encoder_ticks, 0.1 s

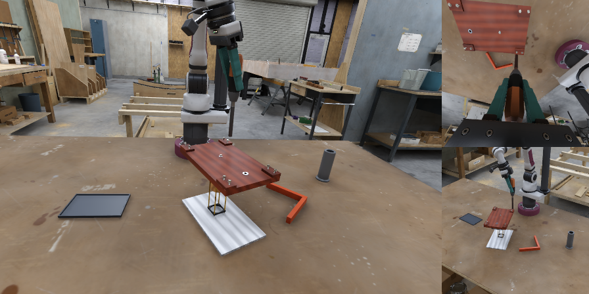R joints 1 9 91 -15 107 -149, 325 75 334, -13 33 -94, -93 -37 0, 29. Camera 910 -54 407, -91 16 -38, 15 99 7
2056,2150,3087,1877,3265,357,29

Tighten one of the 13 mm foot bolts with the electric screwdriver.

2066,2156,3088,1878,3259,349,0
